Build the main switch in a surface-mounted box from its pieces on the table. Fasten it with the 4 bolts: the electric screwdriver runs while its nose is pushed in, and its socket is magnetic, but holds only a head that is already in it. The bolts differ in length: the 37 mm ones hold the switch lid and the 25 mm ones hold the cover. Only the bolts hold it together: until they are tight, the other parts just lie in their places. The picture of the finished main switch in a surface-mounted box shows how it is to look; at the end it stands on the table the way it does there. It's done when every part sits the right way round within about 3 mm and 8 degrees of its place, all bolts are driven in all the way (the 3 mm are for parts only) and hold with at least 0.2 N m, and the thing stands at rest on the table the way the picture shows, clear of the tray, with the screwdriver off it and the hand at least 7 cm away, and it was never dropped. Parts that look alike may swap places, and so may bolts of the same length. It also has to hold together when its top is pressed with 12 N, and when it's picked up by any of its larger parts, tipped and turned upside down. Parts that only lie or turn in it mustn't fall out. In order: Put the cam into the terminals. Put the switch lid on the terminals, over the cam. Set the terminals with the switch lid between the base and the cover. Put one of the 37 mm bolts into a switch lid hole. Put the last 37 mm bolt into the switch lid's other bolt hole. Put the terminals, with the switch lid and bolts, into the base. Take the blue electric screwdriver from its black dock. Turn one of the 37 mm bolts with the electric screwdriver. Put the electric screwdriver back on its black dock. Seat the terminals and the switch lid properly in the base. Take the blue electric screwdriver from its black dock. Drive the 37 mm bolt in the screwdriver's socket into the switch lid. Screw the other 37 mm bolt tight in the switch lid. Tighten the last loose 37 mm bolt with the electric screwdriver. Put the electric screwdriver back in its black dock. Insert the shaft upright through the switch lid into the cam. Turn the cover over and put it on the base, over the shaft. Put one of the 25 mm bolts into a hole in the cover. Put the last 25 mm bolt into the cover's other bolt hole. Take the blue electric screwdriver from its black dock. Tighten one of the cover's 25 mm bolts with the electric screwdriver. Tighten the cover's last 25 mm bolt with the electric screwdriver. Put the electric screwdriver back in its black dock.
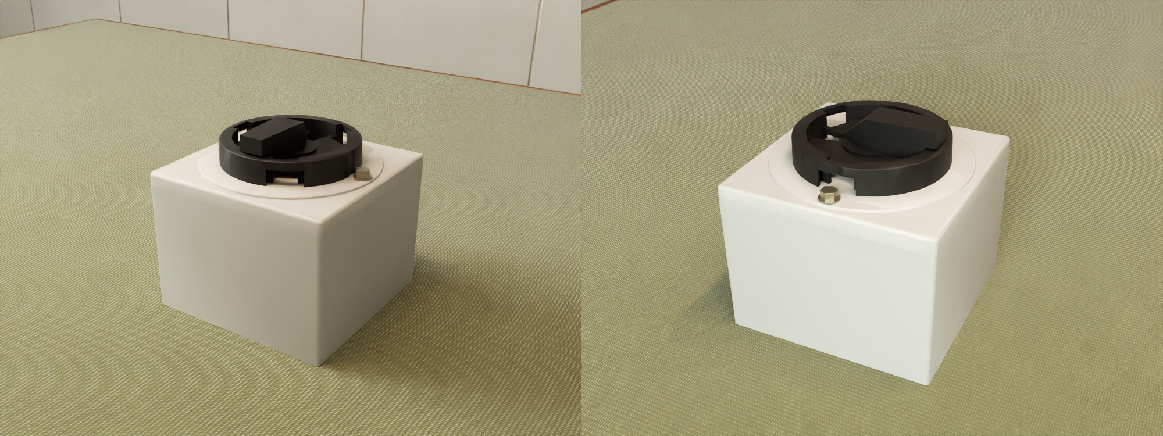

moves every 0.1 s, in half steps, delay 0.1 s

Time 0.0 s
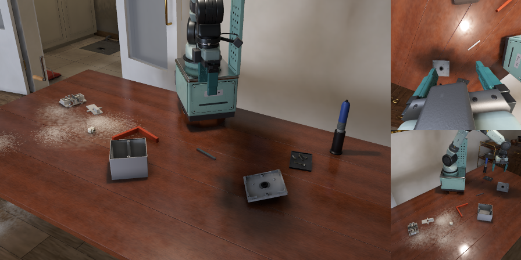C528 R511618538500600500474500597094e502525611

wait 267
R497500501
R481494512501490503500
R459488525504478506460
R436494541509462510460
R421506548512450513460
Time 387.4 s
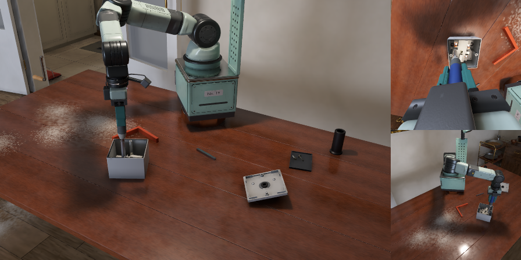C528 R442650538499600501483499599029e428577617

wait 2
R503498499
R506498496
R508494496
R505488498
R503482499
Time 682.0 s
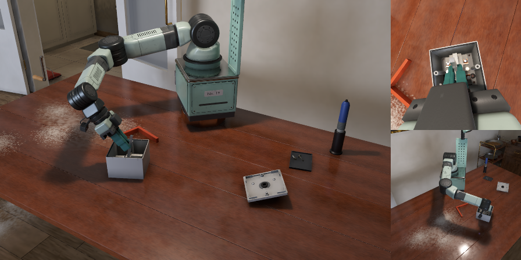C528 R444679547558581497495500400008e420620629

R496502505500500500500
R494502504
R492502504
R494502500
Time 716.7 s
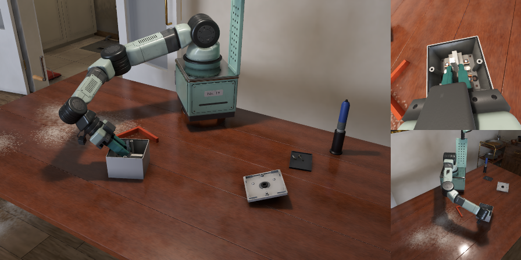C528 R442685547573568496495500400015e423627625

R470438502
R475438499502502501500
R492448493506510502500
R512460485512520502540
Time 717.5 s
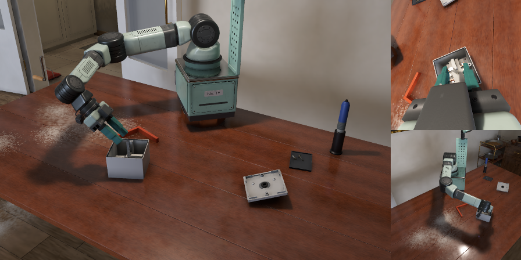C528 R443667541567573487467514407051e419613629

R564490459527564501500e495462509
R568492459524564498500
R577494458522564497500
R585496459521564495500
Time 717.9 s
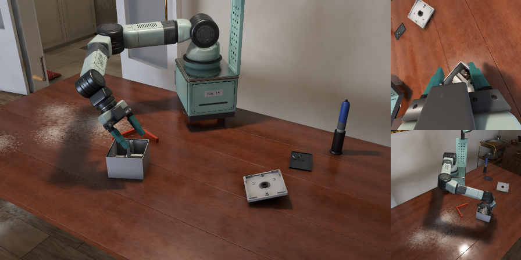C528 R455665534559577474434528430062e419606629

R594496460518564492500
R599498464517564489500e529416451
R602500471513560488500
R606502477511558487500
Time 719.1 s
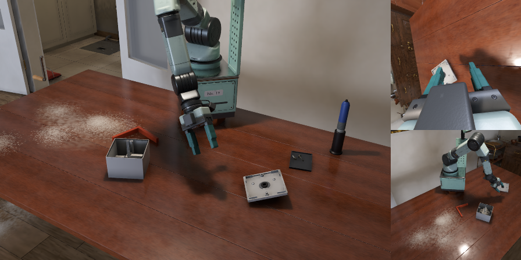C528 R516666522529574439430560539062e486548586

R604508525499550474500
R600510530498552471500
R596512533495554468500
R594512534492554463500
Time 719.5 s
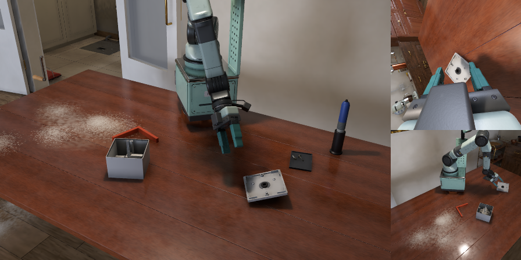C528 R538667527518568429461571559062e506551580

R583516535490554462500
R568516529488552462500
R558520523488546464500
R545522512488536470500
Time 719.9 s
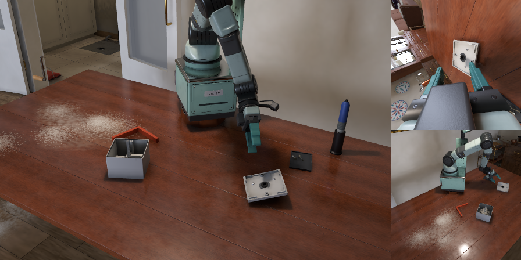C528 R554670533507559420505580559062e518563573

R532522505490524479500
R515512501495510490500
hold
hold
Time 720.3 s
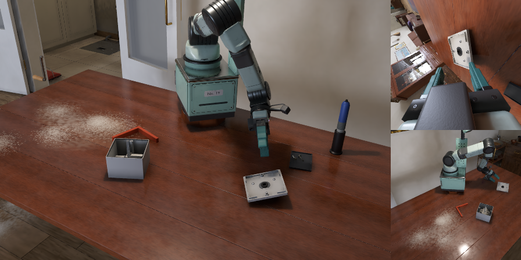C528 R559674535502554416524581553062e521571570

hold
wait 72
R499500497500500500504
R495498496
R493498495
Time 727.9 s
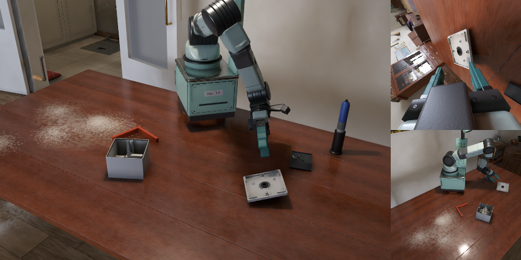C528 R559674534502554416524581553065e521571570

R497498497502498501497
hold
R500500500500500500500
hold
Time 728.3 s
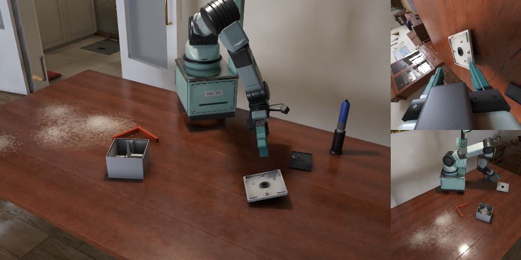C528 R559674534502555416523581554063e520570571

hold
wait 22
R501506498496500501500
R500524494483500500500
R499542491468500499500
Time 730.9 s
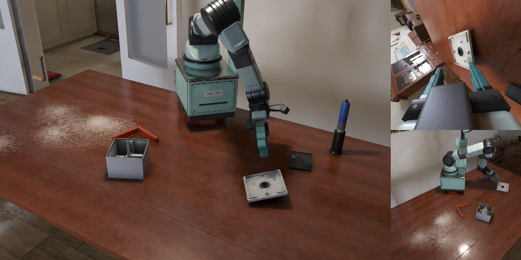C528 R559675533502552415523582551063e522574569

R498554489460500498500
R499552485463500497500
R501540475475500499500
R502530465485500499500
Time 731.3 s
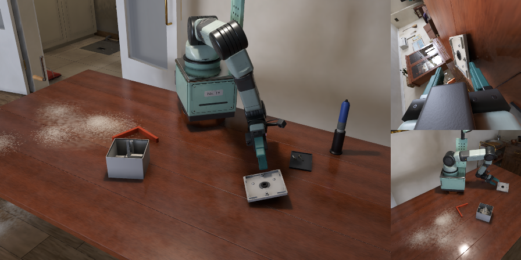C528 R558685530503530405524592530063e529595566

R502518458
R502512467
R501506481
hold
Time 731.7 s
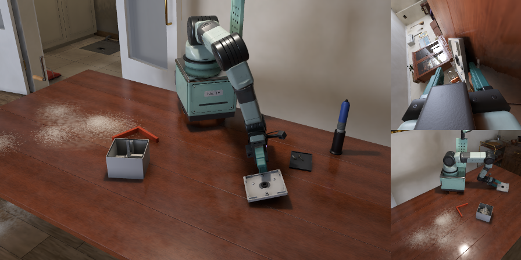C528 R559689523503526403525594526063e529598565

hold
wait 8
R500500500500500500460
R500500500500500500460
R500500500500500500460
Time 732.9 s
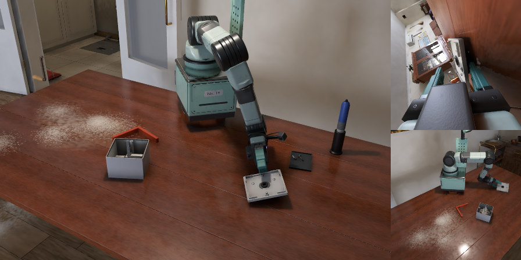C528 R559689523503526403525593526063e529598565

hold
R500500500500500500460
R500500500500500500467
hold
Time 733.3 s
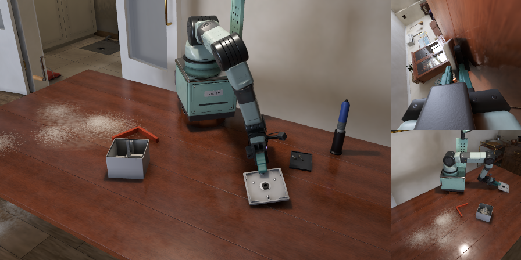C528 R559689523503526404525593526013e529598565

R500498500
hold
hold
hold
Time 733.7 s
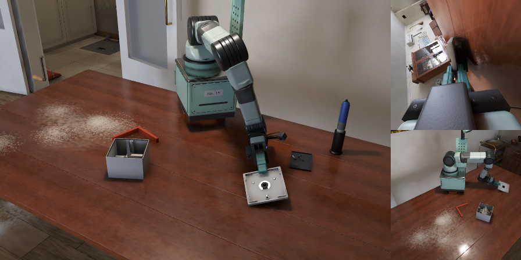C528 R559689523503526404525593526013e529598565

hold
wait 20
R497486501e503482503
R496462501501500498500
R484444498509500488500
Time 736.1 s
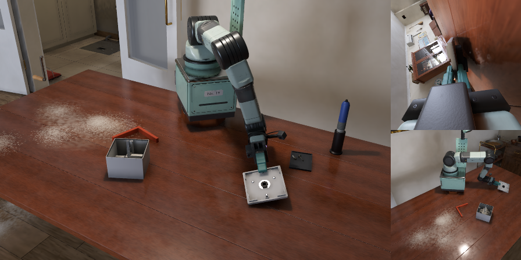C528 R558685523503527404525593527013e528594566

R465436498519502477500
R443438498529506466500
R427442501537508458500
R414452503539510457500
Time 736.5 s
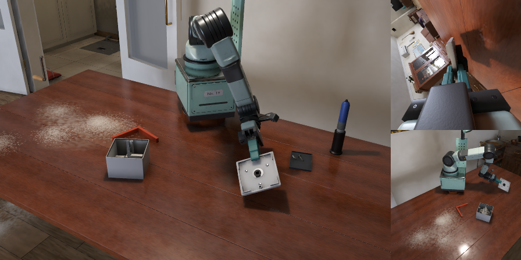C528 R548673523508544411546578543013e508574568

R408460502539512457500e367406554
R404470505538512461500
R399472508539514463500
R398478512538516465500
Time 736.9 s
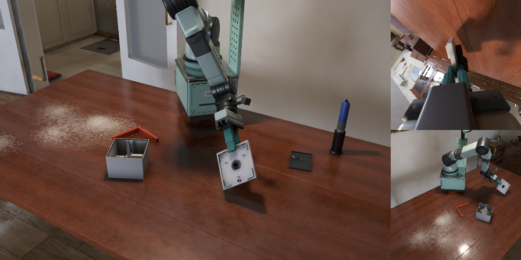C528 R528666525516565425569547556013e482556581

R398482510538516467500
R395486513539518470500
R398488516538518471500
R401492521538520471500
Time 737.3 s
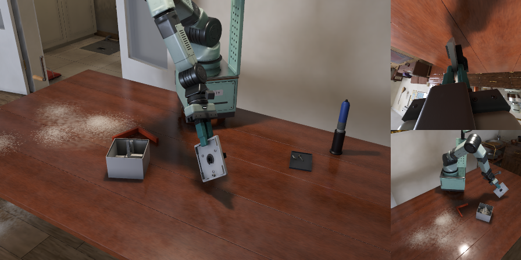C528 R507663528524579443583514555013e464549596

R399496527540520472500
R399498531543522475500
R401500532545522476500
R400506534547524477500e495504502
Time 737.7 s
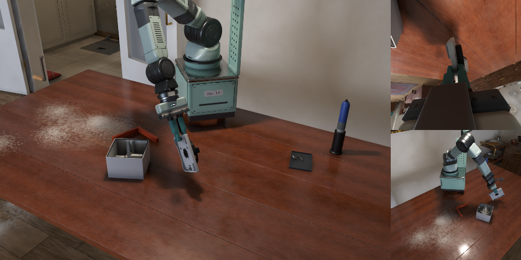C528 R486663534533588465590482541013e458547604

R401514536551526478500
R408522537554528481500
R422528533553528483500
R435538527545524487500
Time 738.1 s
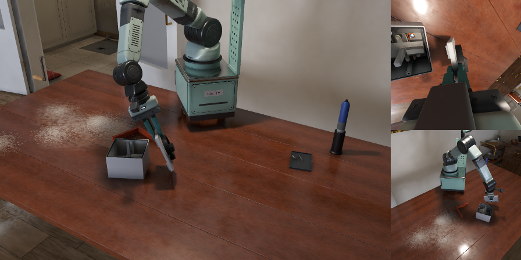C528 R467666542542590491590459511013e457552599

R455548520533516491500e478562466
R472542511521510495500
R487526506
R497516501503502499500
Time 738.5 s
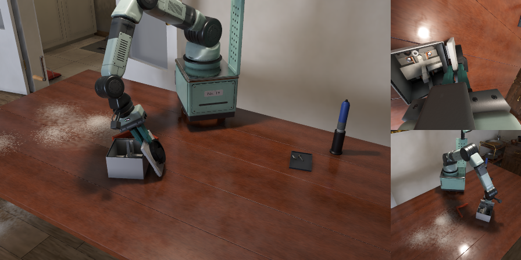C528 R461674545546589502589454496013e453561594

R500516500500500500514
R501512498500500500508
hold
R500502500
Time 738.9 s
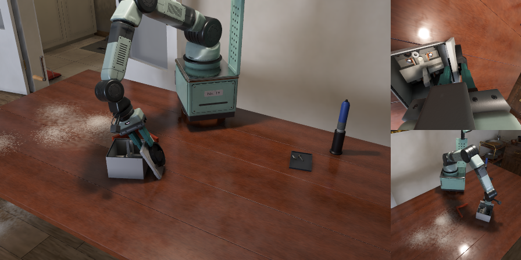C528 R461676545546589502589454496025e453563593

hold
hold
hold
hold
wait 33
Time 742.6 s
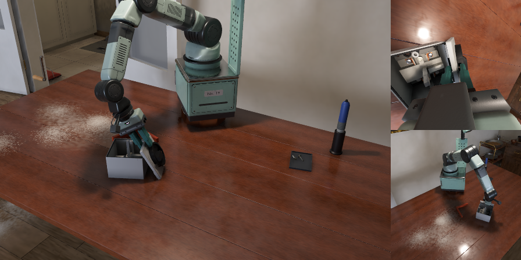C528 R461676545547588502588454496021e453563594

hold
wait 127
R494486500
R484464498500498500500
R480452497496490505500
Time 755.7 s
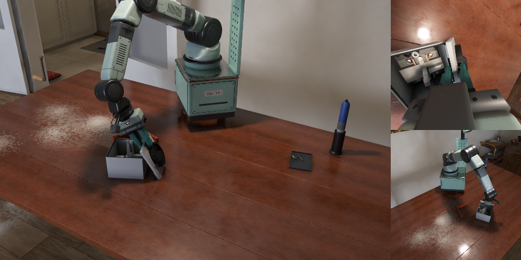C528 R460675545547588502588454496021e453562594

R490454498491478512508
R502464501487464519500
R509470499483452524500
R513476498481444527500
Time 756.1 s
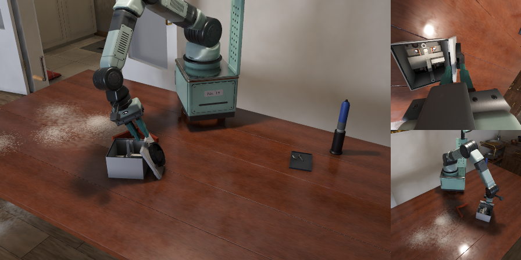C528 R458667545539592504591460511021e457555596

R515482499483440528500
R517486500486440527500
R520488499490440528500
R524492498493440530500e551474495
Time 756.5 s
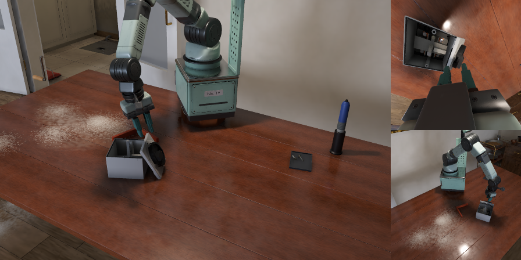C528 R461663544519598504583482553029e466547597

R526494499496438528500
R524498498500438528500
R524498498504438529500
R527502497509438529500
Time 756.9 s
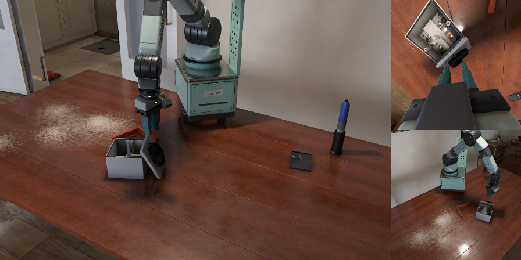C528 R467661544493600505549499587029e481541594

R526502499511440528500
R526506499513440528500
R523506500518440528500
R523508500521442529500
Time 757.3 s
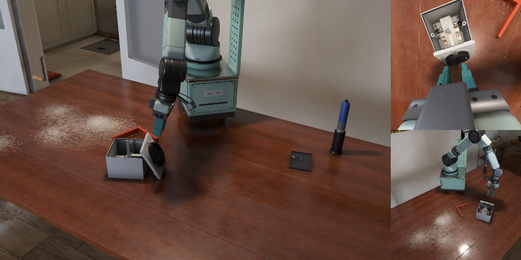C528 R472662544471596505506497600029e494542590

R523510500524444528500
R525514501526444529500
R522514499530446528500
R520516499535448528500e543534471
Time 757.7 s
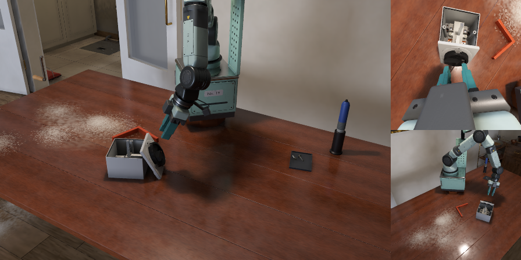C528 R476664544453588505473480594029e503544586

R518516498535450528500
R518520498536452528500
R515520499541454528500
R513522500545456529500
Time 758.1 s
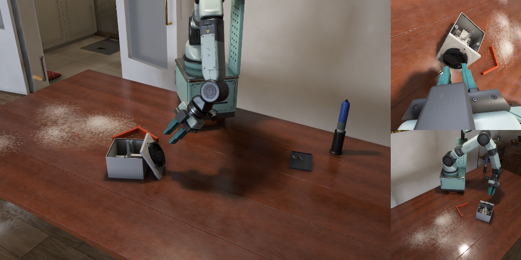C528 R480668543434575505449450570029e513552580

R511524500545460527500
R506530500547462528500
R502532501547464528500
R500532500542470524500
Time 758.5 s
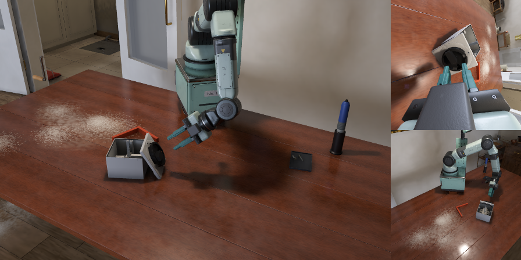C528 R482674543418556506447419526029e523568572

R500528500532480518500
R498518499519488511500
R498508499
hold
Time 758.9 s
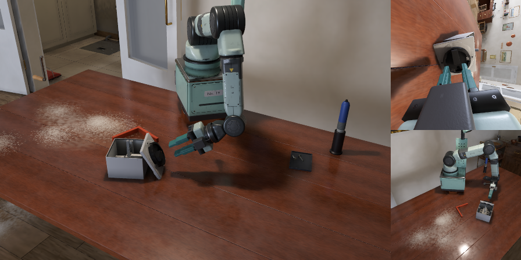C528 R482678543411545504455411502029e526576569

hold
hold
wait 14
R489506502
R469514504
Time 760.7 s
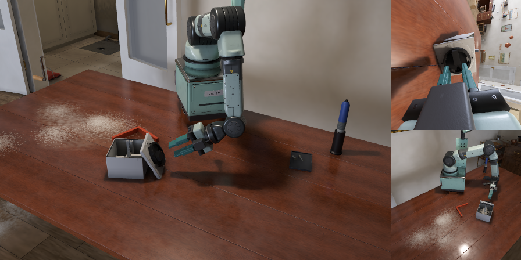C528 R481679543411546504454411502029e526576569

R454518504501502498500
R449520505
R458518504
R470516502
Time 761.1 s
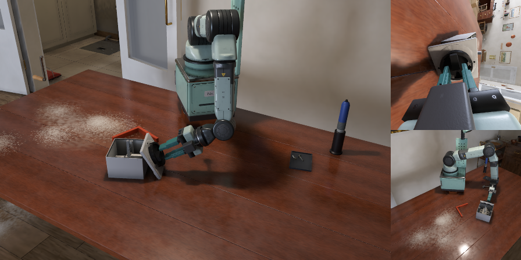C528 R473683544412546505454411503029e522578568

R483510500
hold
hold
R500500500
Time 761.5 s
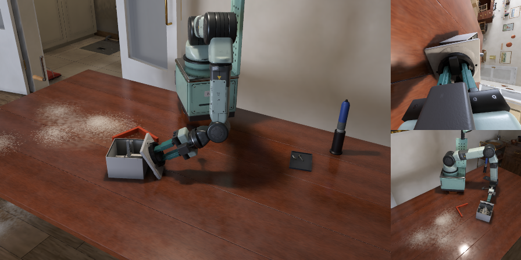C528 R469684544412546505454411502029e520580567

hold
hold
hold
hold
hold
hold
hold
hold
R500500500500500500471
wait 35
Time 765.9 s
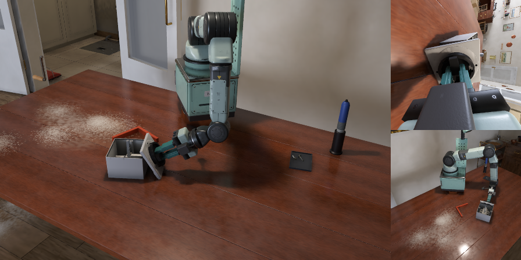C528 R469684544412547505454411502020e520580567

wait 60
R498494499498502499500
R498472499491504495500
R496448501485510488500
R489430500472518479500
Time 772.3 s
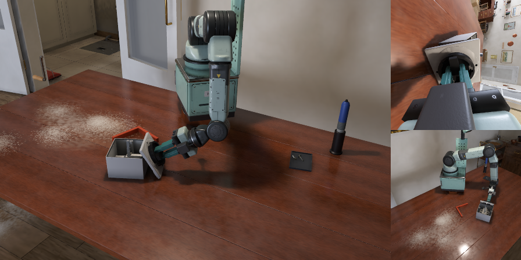C528 R469681544413549505451413507020e518573569

R480424501462526471500
R471430502457534467500
R465438502457538465500
R458448504460540464500
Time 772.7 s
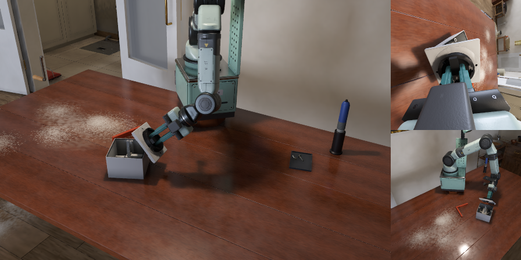C528 R464666545427568505440432541020e506551580

R454454504462542465500
R448460502464546464500
R445468503468548465500
R444478503471548464500
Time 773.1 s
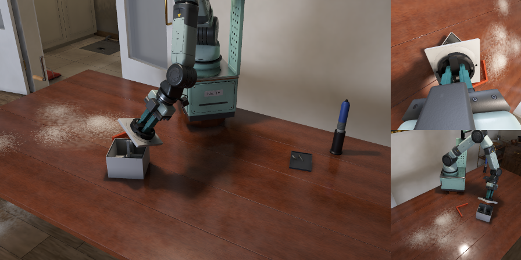C528 R454657545449586504445463575020e490540592

R444486503475550463500
R443496505478554462500
R448506502483552464500
R454518502487550465500e411528523
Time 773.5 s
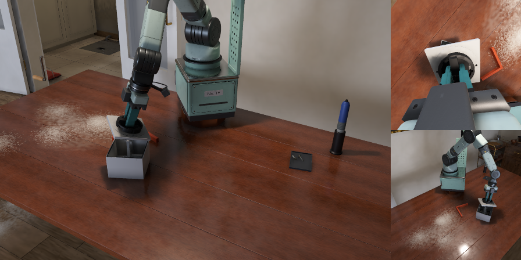C528 R443655546475597502471490595020e473540600

R467530503490546469500
R475538504493538474500
R487536502496528482500
R494524500500516489500
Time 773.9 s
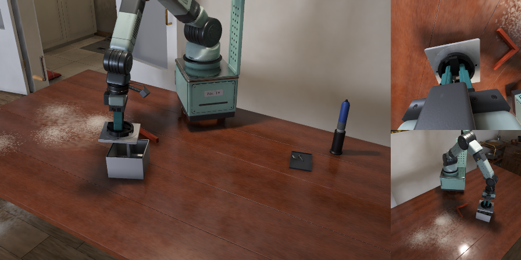C528 R437660547494600500498499600020e461546602

hold
hold
hold
hold
hold
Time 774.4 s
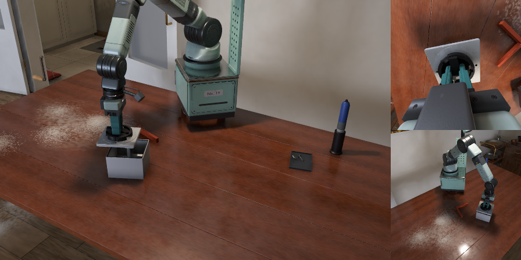C528 R436664547499600501505499600020e458549602

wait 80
R506498500
R523500500
R535502498501500498500
R530508498
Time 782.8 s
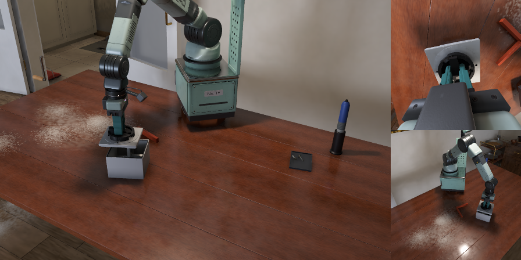C528 R440664547499600501505499600020e460548601

R518510498
hold
hold
R502498501
